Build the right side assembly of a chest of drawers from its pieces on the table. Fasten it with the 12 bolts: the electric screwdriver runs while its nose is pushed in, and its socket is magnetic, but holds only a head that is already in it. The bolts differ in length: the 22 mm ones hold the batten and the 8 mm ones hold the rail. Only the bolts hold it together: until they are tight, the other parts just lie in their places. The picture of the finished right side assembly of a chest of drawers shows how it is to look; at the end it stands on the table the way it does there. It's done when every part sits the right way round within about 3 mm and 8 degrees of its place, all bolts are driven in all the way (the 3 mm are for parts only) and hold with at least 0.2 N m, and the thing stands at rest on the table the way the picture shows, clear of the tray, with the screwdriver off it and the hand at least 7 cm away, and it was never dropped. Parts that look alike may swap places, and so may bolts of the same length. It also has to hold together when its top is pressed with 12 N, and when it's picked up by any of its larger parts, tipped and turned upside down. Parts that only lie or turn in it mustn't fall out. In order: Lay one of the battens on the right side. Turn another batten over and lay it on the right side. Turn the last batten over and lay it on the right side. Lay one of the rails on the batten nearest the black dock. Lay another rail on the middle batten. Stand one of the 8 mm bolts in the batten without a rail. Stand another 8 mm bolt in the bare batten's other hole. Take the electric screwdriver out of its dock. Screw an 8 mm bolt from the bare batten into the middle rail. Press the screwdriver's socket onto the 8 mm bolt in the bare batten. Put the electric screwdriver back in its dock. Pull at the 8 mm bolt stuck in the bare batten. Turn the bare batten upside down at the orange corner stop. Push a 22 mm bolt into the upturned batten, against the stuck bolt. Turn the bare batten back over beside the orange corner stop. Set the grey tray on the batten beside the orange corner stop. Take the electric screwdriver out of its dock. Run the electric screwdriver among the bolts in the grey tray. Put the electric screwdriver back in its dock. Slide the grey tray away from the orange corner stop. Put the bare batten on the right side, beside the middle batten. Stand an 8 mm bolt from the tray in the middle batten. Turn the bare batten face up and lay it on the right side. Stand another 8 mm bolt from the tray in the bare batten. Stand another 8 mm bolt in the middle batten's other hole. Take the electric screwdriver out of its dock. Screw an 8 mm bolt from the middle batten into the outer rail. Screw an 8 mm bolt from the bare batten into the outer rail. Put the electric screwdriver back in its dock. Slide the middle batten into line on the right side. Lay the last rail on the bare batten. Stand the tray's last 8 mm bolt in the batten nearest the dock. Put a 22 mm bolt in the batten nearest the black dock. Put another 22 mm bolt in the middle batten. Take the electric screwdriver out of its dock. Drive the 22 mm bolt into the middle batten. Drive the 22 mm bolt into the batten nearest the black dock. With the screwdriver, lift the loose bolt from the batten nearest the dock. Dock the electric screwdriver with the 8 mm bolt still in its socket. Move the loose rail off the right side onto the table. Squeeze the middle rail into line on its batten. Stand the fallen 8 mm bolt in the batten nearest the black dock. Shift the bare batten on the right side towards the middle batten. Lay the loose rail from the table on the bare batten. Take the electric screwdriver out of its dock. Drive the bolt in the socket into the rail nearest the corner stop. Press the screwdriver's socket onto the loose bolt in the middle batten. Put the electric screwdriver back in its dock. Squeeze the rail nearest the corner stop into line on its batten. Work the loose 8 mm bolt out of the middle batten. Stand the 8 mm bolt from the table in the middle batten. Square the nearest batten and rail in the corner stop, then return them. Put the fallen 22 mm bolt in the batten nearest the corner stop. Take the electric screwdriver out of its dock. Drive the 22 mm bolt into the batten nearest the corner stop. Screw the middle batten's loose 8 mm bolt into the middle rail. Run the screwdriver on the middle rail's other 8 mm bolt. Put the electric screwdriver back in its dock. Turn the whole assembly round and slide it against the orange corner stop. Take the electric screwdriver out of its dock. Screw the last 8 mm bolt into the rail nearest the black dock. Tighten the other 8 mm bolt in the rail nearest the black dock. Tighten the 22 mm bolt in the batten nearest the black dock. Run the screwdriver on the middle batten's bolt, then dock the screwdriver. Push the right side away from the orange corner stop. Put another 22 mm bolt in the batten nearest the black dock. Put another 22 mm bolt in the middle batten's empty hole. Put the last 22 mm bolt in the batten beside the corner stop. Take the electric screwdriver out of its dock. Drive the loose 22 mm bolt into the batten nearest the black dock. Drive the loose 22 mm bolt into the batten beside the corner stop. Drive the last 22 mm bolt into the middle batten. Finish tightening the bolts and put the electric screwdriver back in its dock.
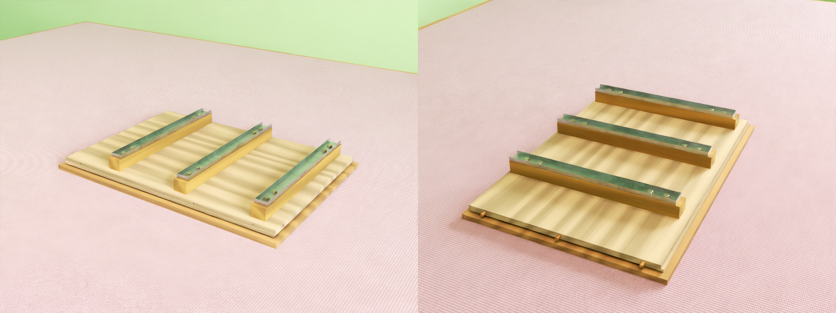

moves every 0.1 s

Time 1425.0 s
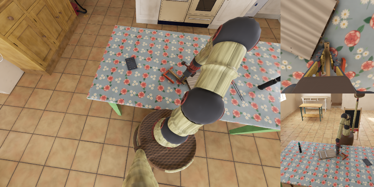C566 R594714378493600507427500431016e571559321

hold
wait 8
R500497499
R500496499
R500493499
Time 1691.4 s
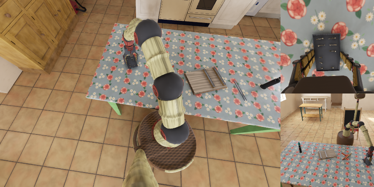C567 R478710428500600501596499528095e509578348

hold
hold
R502495498
R503495497
R505494497500499501500
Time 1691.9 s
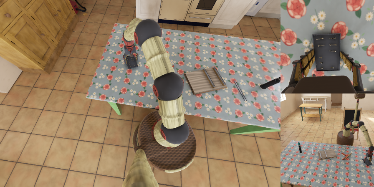C567 R479710427500600501596499528095e509577348

R506494496
R507493495500499500500
R509494494500498500500
R510493494500498500500
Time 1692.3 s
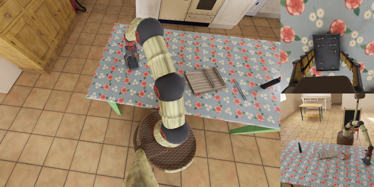C567 R481710426500600501595500531095e511575347

R511493493500498500500
R512493492
R514493491500498500500
R516492491500497500500
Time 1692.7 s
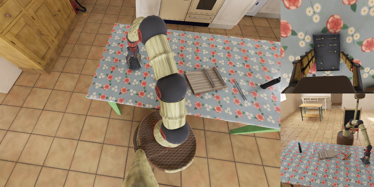C567 R485709423500600501595500533095e513572345

R516491492
R515492491500498500500
R515492490500497500500
R516492490
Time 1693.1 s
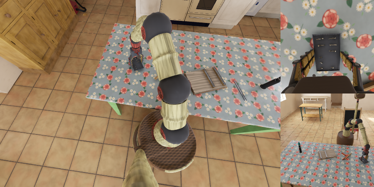C567 R492707419500600501593500537095e517568342

R516491491500498500500
R516492491499497500500
R515492491
R515493491500498499500
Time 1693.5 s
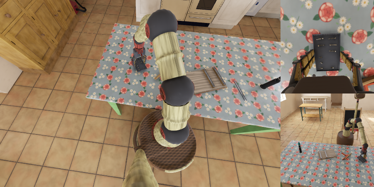C567 R498706416500600501592500540095e520565340

R514492492501497499500
R515492491500497500500
R515493491
R515493491500498500500
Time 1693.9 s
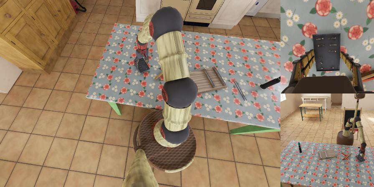C567 R504704413500600501590499543095e523561338

R516494490500497500500
R516494490500497500500
R515495490500498500500
R514495491500498500500
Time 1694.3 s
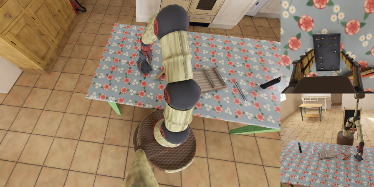C567 R510704409500600501588499547095e526559336

R515495491500498500500
R515495490500497500500
R515495489
R515494491500498499500
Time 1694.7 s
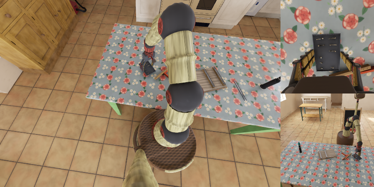C567 R517703405500600502587500550095e530557333

R515495491499497499500
R515496490500497500500
R515495491500498500500
R515495491500498500500
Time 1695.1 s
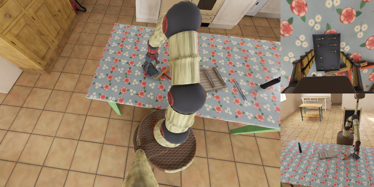C567 R523703401500600501585499553095e533555331

R514496491500497500500
R515496491
R515495491500498500500
R514496491500497500500
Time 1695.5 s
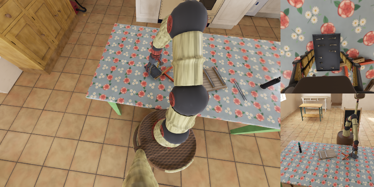C567 R530703398500600501583499557095e536553330

R514496491
R514495490500498500500
R514495490500497500500
R514496490500497499500
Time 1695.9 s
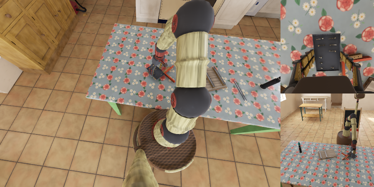C567 R535703395500600501581500559095e539552328

R514497490500498499500
R514496490500498500500
R514495491500498500500
R514495490500497500500
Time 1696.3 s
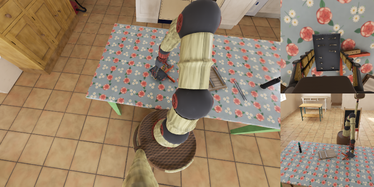C566 R542703391500600501578499563095e542551326

R514496490
R514496491500498500500
R512496492500498500500
R511496492500498500500
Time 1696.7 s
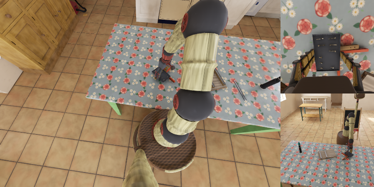C566 R547703388500600501576499565095e545550324

R510497493500498499500
R509497494
R507497495500499500500
R506496496500499500500
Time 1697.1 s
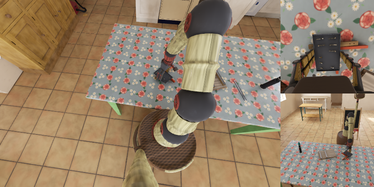C566 R551704385500600501574499567095e547549323

R504496497500499500500
R503496497
hold
hold
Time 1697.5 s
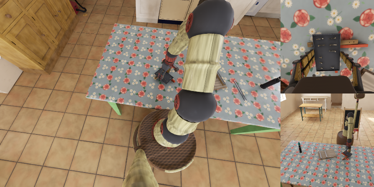C566 R553704385500600501574499568095e547549323

R500495498
hold
hold
hold
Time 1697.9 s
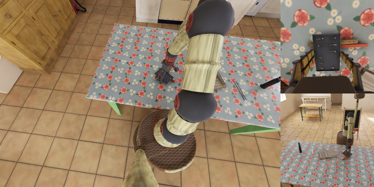C566 R553704384500600501574499568095e547549323

hold
hold
hold
hold
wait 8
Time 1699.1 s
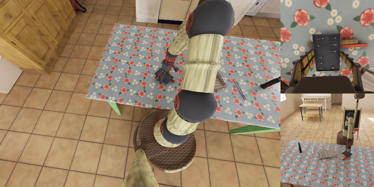C566 R553704384500600501574499568095e547549323

hold
hold
hold
hold
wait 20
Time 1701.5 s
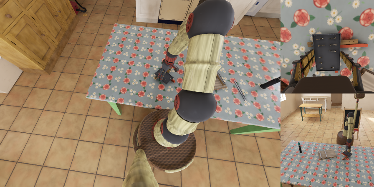C566 R553704384500600501574499568095e547549323

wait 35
R499496499
hold
R500497499
R500497499500500501500
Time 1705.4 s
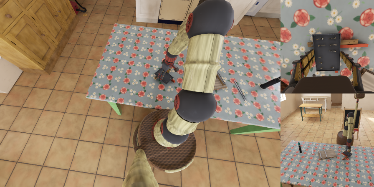C566 R553704384500600501574499568095e547549323

R500497499
R500497499499500501500
R500497499
R500497499499500501500
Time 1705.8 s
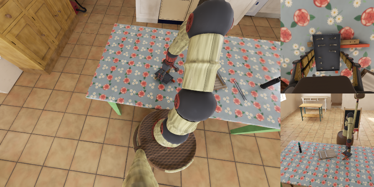C566 R553705384499600500574501568095e548550324

R500497499
R500497500500500501500
R499498500500500501500
R499497499499500501500
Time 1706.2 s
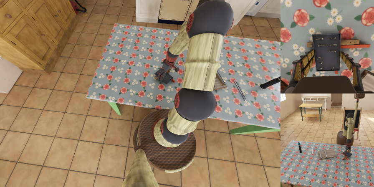C566 R553706385497600499574503568095e549551325

R500497498
R500496499
hold
hold
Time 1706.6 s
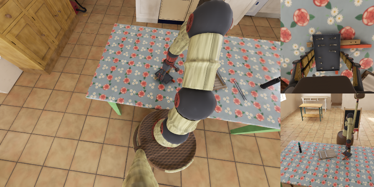C566 R553706384497600498574504568095e549551325

hold
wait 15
R500496499
R500497499
hold
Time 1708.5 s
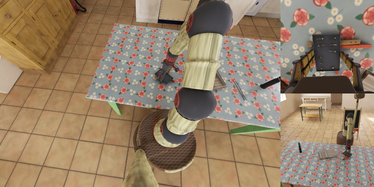C566 R553707384497600498574504568095e549551326

hold
R499496499
hold
hold
R500497499
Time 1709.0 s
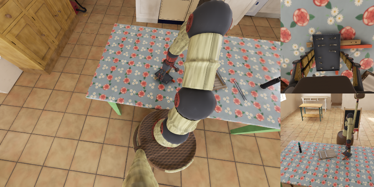C566 R553707384497600498574504568095e549551326

hold
hold
R500498499
hold
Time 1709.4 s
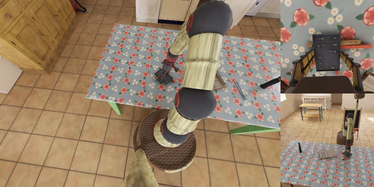C566 R553707385496600498574504568095e549552326

hold
R500498498
hold
R500499498
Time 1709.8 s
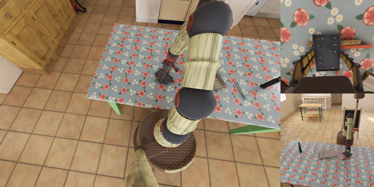C566 R553707385496600498574505568095e549552326

hold
R500496499500500500500
hold
hold
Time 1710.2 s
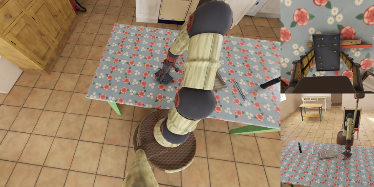C566 R553707384496600498574505568095e549552326

hold
hold
hold
hold
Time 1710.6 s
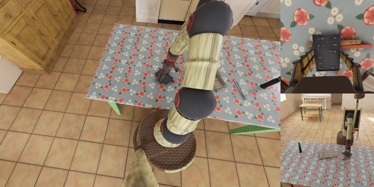C566 R553707384496600498574505568095e549552326

R499496499500500499500
hold
hold
R500496499
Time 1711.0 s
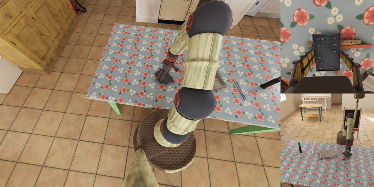C566 R553707384496600497574505568095e549552326

hold
hold
hold
hold
hold
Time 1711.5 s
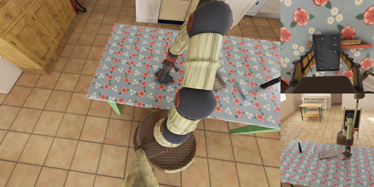C566 R553707384496600497574505568095e549552326

hold
hold
hold
hold
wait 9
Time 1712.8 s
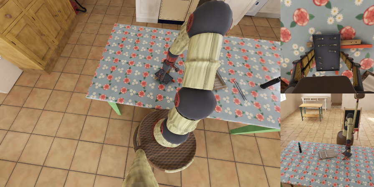C566 R553707384496600497574505568095e549552326

hold
hold
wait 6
R499497499
hold
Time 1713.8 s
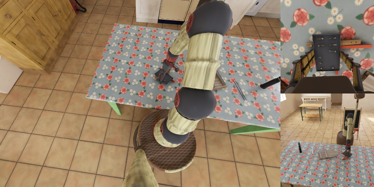C566 R553707385496600498574505568095e549552326

hold
hold
hold
hold
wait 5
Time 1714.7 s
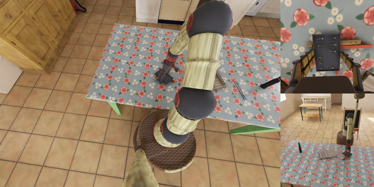C566 R553707385496600497574505568095e549552326

hold
hold
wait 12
R500497499501500499506
hold
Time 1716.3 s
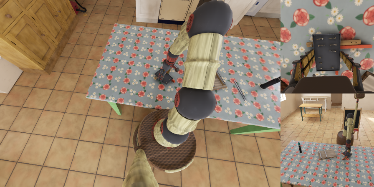C566 R553707385496600498574504568095e549552326

hold
hold
R499499499500500499514
hold
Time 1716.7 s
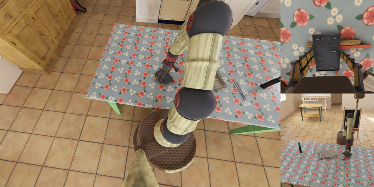C566 R553707385496600498574504568105e549552326

R499500498500499499495
hold
R500499499500500500490
hold
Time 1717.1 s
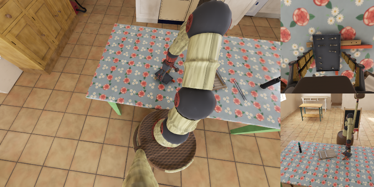C566 R553707385497600498573504568102e549552326

hold
hold
hold
hold
R500498498500500500503
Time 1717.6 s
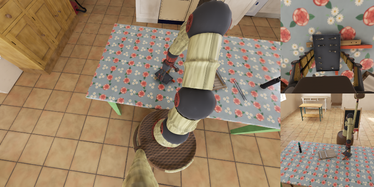C566 R553707385497600498573504568099e549552327

hold
R499498499500500500504
hold
hold
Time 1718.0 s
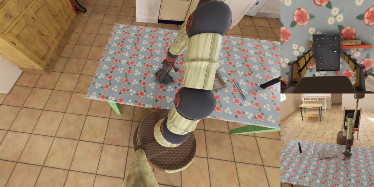C566 R553707385497600498573504568107e549552326

R500499499
hold
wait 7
R500497499
R500495499
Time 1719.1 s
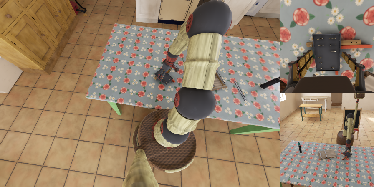C566 R553707385497600498573504568107e549552326

R500493499
R500490499
R500487499
R500485499
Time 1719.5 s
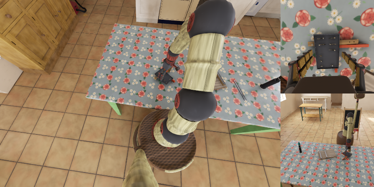C566 R553703385497600498573504568107e549550324

R500485498
R500485498
R499486499
R499488500
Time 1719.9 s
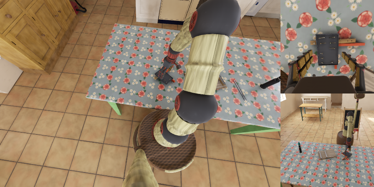C566 R553697385497600498573504568107e548547321

R499491500
R500494499
R500496499
hold
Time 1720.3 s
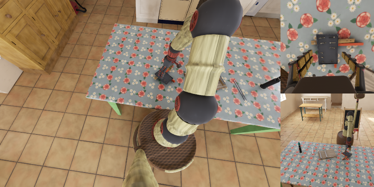C566 R553696385497600498573504568107e548546319

hold
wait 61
R500495498
R500491498
R499486499
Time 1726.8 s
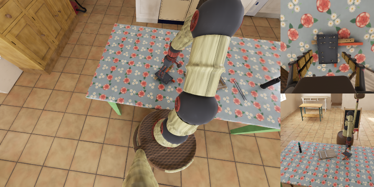C566 R553694384497600498573504568107e548545318

R499483499
R499481499
R499482499
R499487499
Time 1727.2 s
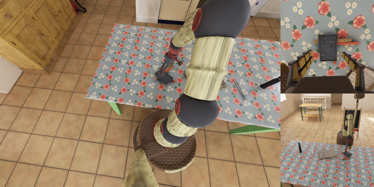C566 R553687385497600498573504568107e547542314

R500493499
R500497499
hold
hold
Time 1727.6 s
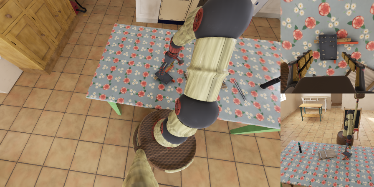C566 R553686385497600498573504568107e547541313

R500498499
hold
B499498500
B496493500
B492485500
